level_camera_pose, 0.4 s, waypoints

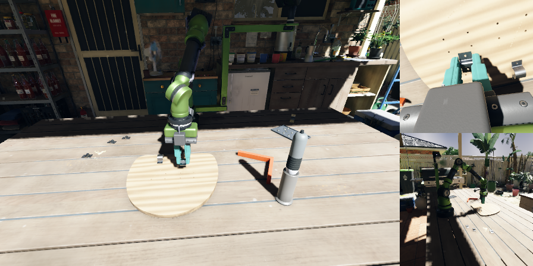R -61 357 495, 0 100 0, -100 0 6, 20. Camera 422, -1 47 88, 100 2 0
R485589374500600500400500506020

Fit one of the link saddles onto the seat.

R493595369500600500400500496016
